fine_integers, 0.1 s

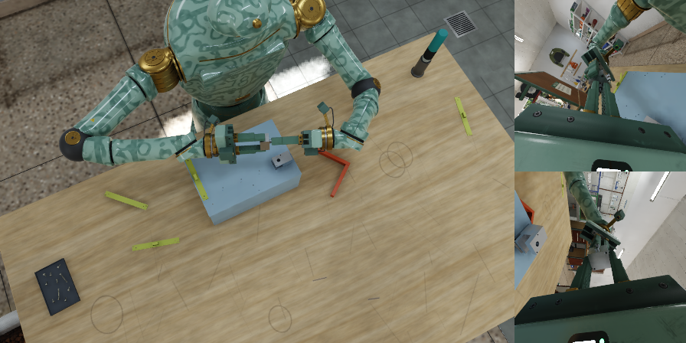R 460 -71 293, 39 92 5, -37 11 92, 32. L 474 -33 294, -39 -92 -6, -33 20 -92, 7. Base. Camera 862 -271 1384, -29 13 -95, 43 90 0
46014,-7059,29277,81,18515,17907,3190,47361,-3251,29407,-103,-19654,17145,717,0,0,0

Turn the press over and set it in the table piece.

46023,-7060,29246,81,18537,17887,0,47352,-3263,29459,-144,-19649,17187,12,1,-2,0
